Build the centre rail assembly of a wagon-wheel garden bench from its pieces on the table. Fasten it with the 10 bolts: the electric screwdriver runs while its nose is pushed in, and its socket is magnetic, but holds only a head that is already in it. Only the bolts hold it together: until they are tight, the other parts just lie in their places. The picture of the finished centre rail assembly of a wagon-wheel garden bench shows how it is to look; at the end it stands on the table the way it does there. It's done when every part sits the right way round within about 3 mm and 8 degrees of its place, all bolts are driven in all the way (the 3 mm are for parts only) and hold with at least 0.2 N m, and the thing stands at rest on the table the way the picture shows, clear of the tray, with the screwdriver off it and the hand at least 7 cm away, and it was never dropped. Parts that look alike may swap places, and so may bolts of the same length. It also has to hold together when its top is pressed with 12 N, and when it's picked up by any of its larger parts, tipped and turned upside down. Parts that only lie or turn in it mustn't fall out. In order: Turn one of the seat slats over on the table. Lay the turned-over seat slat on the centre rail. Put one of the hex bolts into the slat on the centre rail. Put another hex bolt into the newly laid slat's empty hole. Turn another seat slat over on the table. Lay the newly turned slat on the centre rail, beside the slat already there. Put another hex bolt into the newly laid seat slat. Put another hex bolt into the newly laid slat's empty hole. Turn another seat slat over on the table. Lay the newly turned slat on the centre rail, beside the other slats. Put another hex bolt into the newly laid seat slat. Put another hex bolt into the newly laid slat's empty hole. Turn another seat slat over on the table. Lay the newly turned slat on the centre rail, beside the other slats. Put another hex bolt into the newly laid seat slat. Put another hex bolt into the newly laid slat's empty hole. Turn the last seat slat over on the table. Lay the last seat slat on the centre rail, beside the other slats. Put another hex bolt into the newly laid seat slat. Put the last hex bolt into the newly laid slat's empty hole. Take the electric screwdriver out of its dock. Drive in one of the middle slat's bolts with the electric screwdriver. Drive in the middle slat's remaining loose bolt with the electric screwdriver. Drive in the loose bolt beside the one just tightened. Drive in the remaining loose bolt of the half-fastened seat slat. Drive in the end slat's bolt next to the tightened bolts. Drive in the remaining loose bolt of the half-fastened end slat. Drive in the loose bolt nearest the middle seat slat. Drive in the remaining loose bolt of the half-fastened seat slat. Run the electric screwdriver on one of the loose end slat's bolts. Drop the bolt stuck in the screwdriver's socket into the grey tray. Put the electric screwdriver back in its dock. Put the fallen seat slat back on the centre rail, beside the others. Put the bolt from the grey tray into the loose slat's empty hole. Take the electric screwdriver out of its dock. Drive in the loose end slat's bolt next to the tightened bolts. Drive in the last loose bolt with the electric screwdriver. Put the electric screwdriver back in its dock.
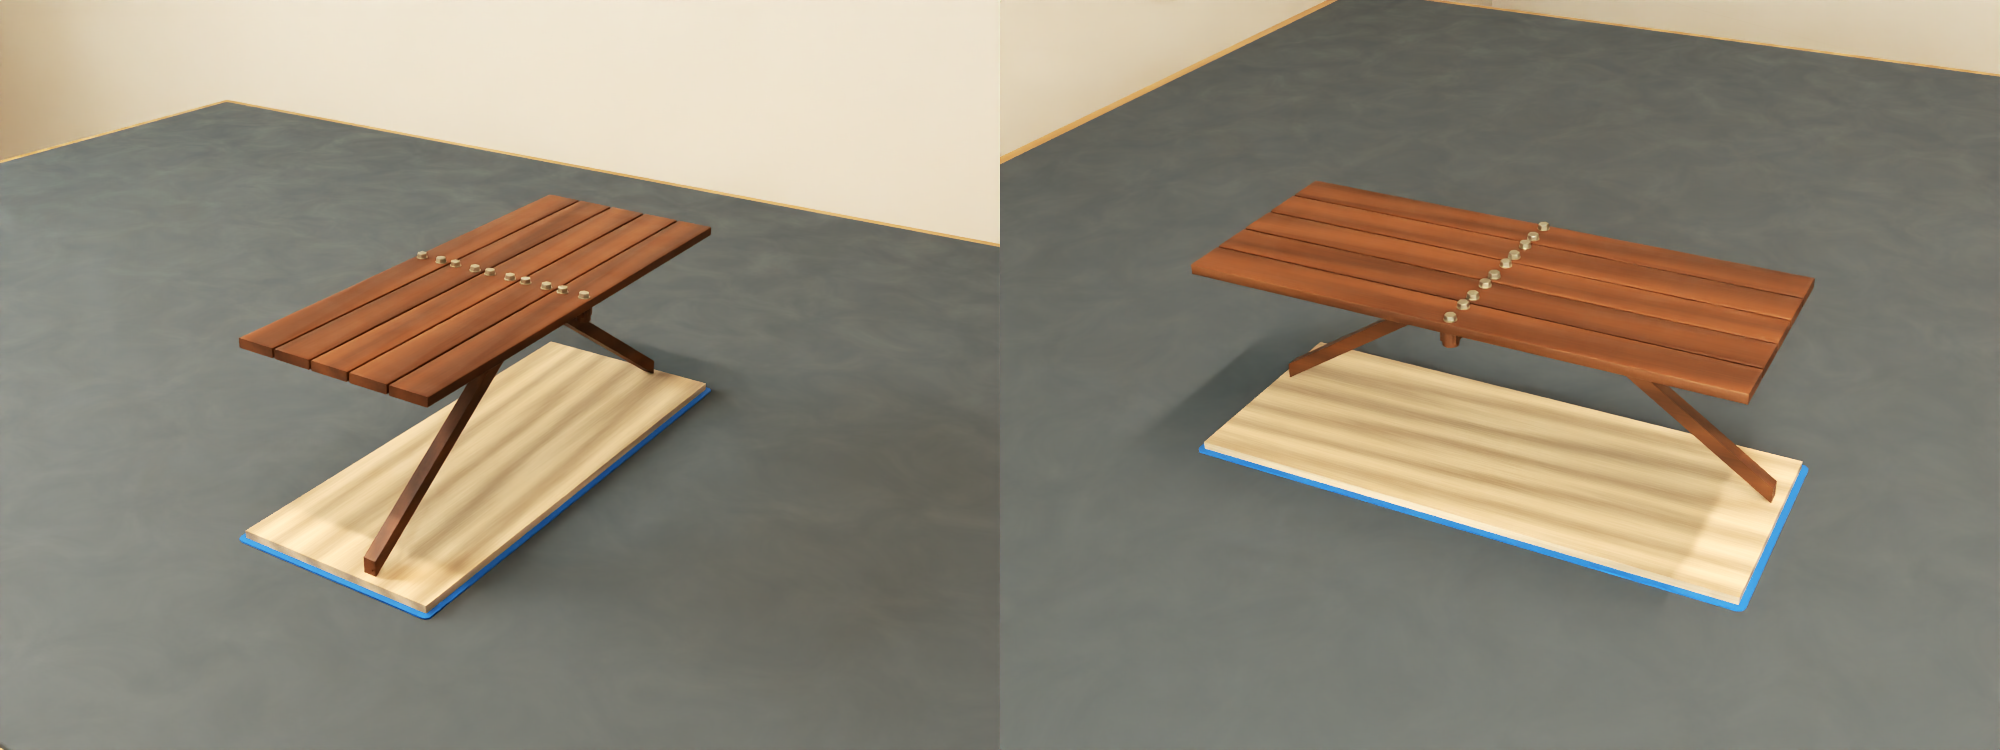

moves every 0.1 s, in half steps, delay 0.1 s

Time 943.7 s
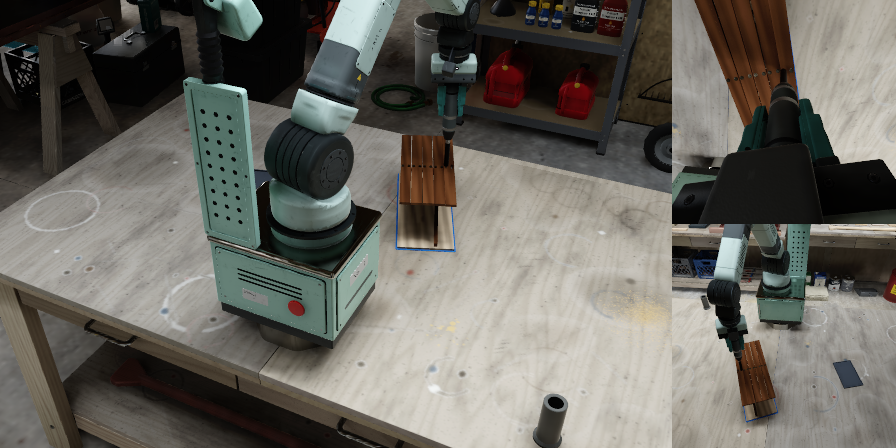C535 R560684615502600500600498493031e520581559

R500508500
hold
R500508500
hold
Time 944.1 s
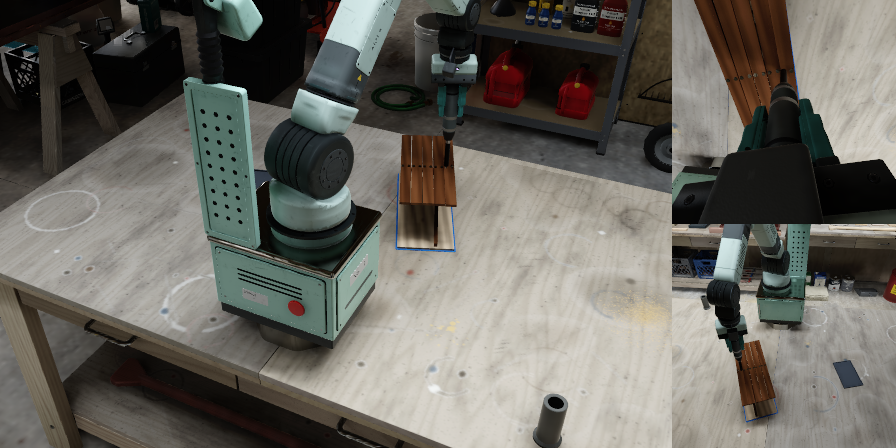C535 R560684615501600500600499493031e520581559

R500510500
hold
hold
hold
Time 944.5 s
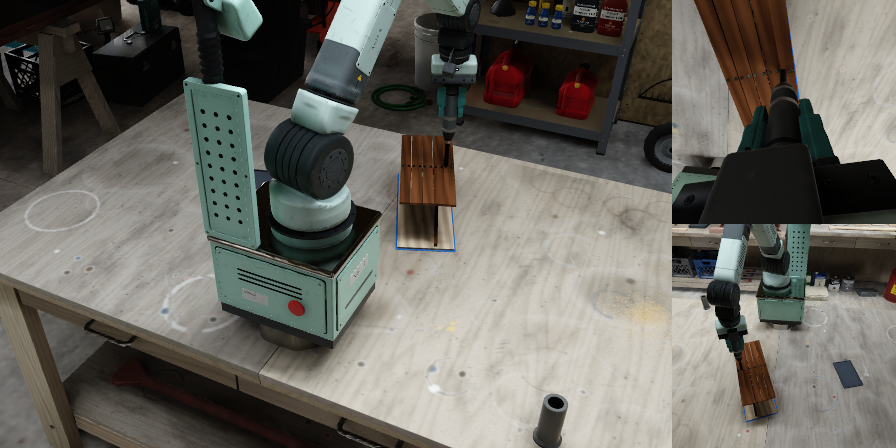C535 R560684615501600500600499493031e520581559

hold
R502510502
hold
hold
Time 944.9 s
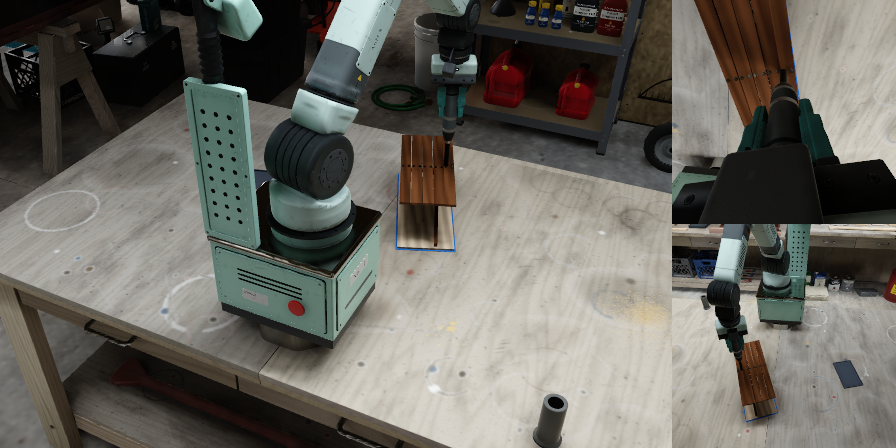C535 R560684615501600500600499493031e520581559

hold
hold
hold
hold
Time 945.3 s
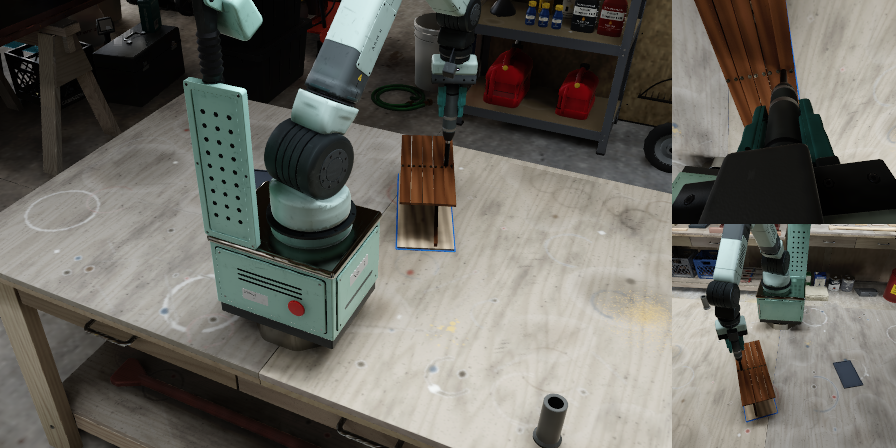C535 R560684616501600500600499493031e520581559

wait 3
R500504498
hold
R500506498
hold
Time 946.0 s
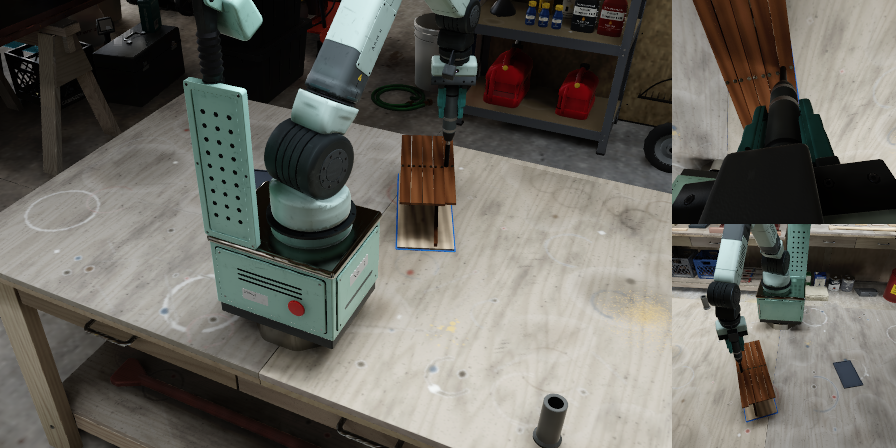C535 R560685615502600501600498493031e520581559

hold
R500506498
hold
hold
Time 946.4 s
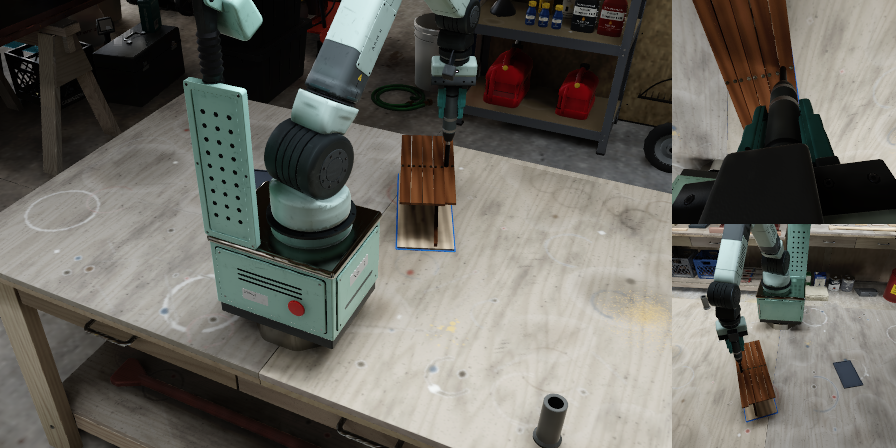C535 R560685615502600501600498493031e520581559

R500506498
hold
R500508498
hold
